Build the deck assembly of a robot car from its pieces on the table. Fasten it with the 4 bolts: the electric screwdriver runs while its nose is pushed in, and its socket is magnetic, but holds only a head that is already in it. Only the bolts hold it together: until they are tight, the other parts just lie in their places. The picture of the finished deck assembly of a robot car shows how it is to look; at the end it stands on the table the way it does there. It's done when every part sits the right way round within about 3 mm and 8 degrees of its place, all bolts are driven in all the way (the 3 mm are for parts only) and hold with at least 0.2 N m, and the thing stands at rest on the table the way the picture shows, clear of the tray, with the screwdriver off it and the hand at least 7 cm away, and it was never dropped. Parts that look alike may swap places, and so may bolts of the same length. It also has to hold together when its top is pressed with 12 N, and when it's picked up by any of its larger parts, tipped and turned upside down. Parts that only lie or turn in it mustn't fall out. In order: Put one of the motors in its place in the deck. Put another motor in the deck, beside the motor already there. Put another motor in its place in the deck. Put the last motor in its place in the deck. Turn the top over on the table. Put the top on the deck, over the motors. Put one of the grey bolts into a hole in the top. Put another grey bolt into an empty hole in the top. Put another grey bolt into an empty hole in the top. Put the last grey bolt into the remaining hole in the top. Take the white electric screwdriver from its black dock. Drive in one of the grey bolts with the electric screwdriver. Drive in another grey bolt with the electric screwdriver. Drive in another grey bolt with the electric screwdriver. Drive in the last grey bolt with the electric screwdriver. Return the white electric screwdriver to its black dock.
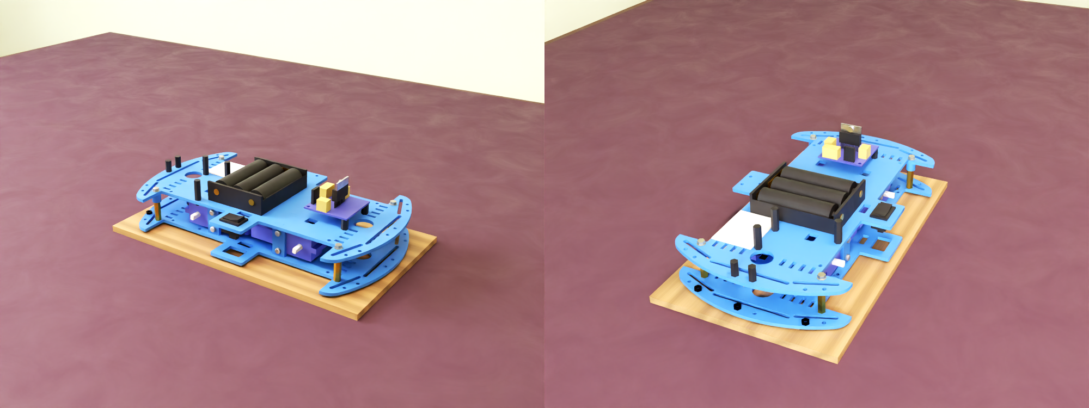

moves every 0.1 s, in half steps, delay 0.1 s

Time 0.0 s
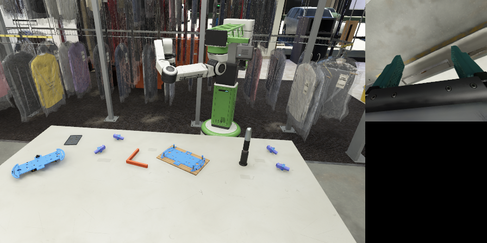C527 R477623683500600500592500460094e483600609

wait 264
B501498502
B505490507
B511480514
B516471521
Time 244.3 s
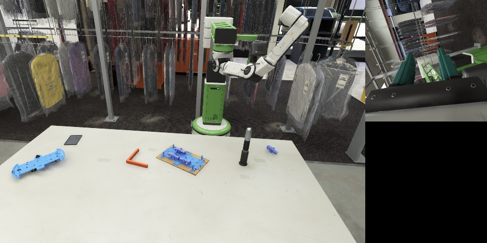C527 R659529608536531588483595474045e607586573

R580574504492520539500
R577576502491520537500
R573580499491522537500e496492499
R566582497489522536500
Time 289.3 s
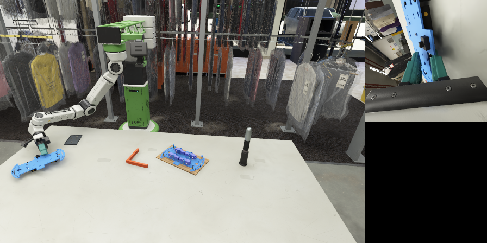C527 R313694511554537424486592536022e336666622

hold
R502502499
R500498500498500499496
R500494500
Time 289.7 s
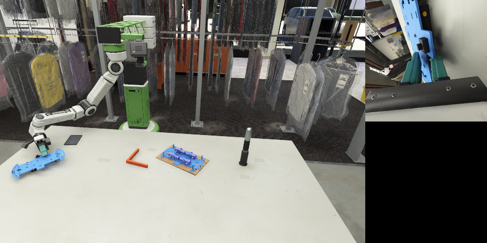C527 R314695511554537424486593535022e337666622

R500490500497500497488
R500486500494500494500
R501482498490500491480
R502480499486500490500
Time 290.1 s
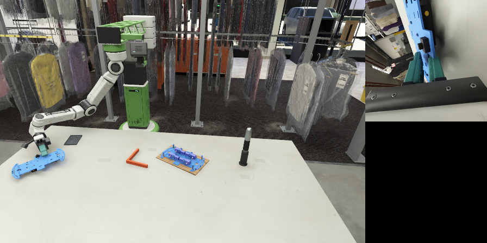C527 R314692510555533423489594532007e337666622

R500478500486500490500
R499480504490500491500
R499478502492500493500
hold
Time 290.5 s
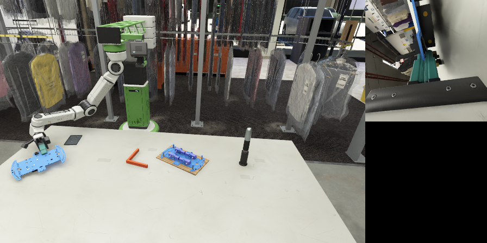C527 R314688510557522421496597524003e337667621

R500494500
hold
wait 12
R500496500
R500488500
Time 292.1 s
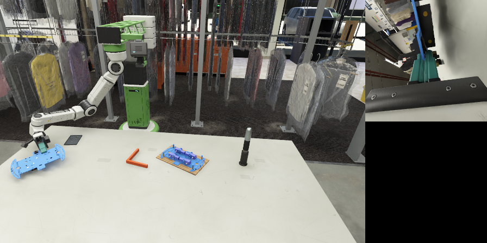C527 R314687510557521420496597523003e337667621

R499478502503502497500
R499466502507504492500e492498512
R500458500511504485500
R500446500518506476500
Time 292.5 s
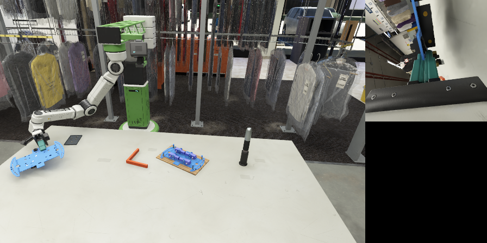C527 R314681510556522420503596528003e336666623

R502438501522508469500
R500436500526510462500
R498436501530512457500
R498440501532514456500
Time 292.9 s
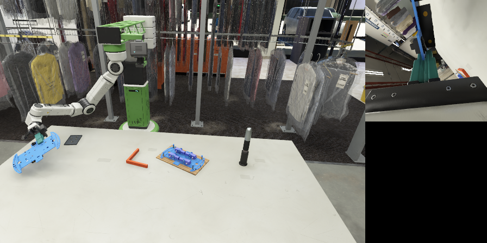C527 R314668511557523421530584546003e333664624

R498446501530514455500e481484509
R500450500530512455500
R500454500530512455500
R502460501532514456500
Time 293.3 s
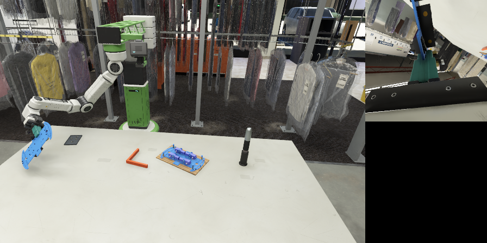C527 R314657511557524421558556559003e329661626

R501468502532514456500
R499474502532514456500
R499482502532514456500
R502488501530514455500e490492505
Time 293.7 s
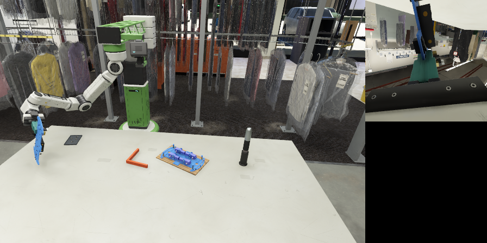C527 R314652511556525421577518561003e328659626

R500494500530514455500
R498500499532514456500
R500506500532514456500
R502516501532516456500
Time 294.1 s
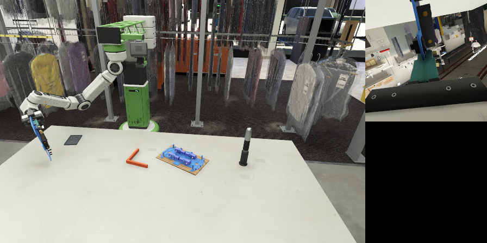C527 R314652511556526422582477552003e326658627

R502524501532516457500
R500530500532516457500
R498536499532516456500
R500542500532516456500e503504503
